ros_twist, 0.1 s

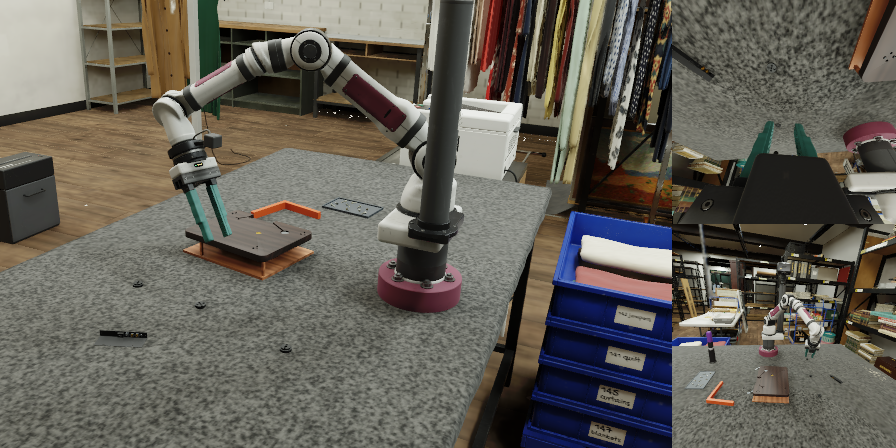R 332 234 150, -49 17 -85, -35 -93 2, 30. Camera -286 1144 587, 36 -86 -36, -92 -40 4

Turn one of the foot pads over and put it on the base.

twist: {linear: {x: 0.057, y: 0.040, z: -0.208}, angular: {x: 0.26, y: 0.61, z: -0.49}}
gripper: {position: 0.030}
